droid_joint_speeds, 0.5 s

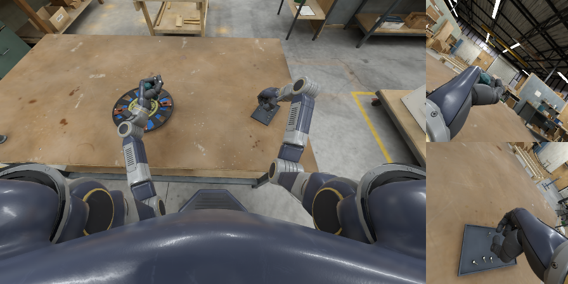R joints 16 31 -1 80 25 -84 -41, 570 -252 784, 0 0 -100, 88 48 0, 0, tips 18 36 107, 19 59 108, 6 43 74, -10 40 65, -21 39 60. L joints 14 6 6 91 107 -45 -27, 556 186 952, 51 -86 4, -77 -48 -42, 0, tips 34 -65 102, 20 -41 66, 6 -39 66, -9 -34 61, -22 -32 59. Torso joints 510. Base. Head 0 64. Camera 95 0 1350, 44 0 -90, 0 -100 0

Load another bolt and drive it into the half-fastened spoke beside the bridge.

[0.00, 0.00, 0.00, 0.00, 0.00, 0.00, 0.00, 1.00, 0.000, 0.000, 0.000, 0.000, 0.000, 0.000, 0.000, 0.000, 0.000, 0.000, 0.000, 0.000, 0.000, 0.000, 0.000, -0.02, -0.01, -0.01, 0.09, -0.02, 0.03, 0.04, 1.00, 0.000, 0.000, 0.000, 0.000, 0.000, 0.000, -0.001, 0.002, -0.002, 0.000, 0.000, 0.000, 0.000, 0.000, 0.000, 0.000, 0.000, 0.000, 0.000, 0.00, 0.00]
